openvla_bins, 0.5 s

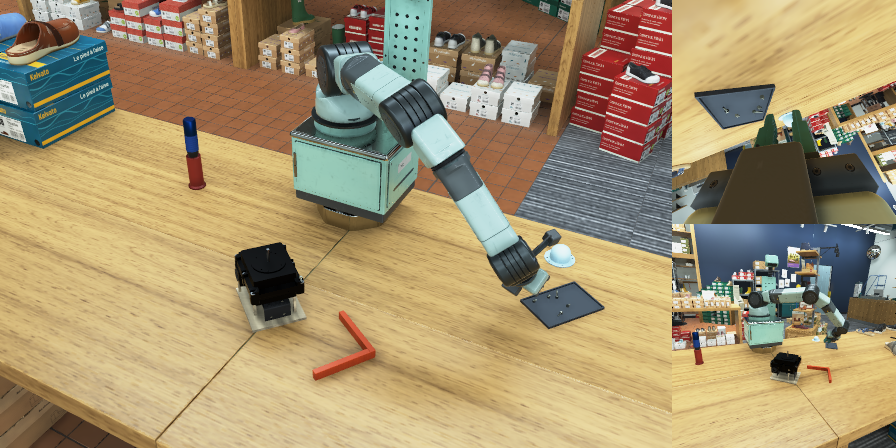R 405 118 1435, 37 23 90, -74 -52 44, 24. Camera 973, 0 -82 -57

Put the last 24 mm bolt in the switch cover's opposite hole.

166 138 141 133 135 79 65
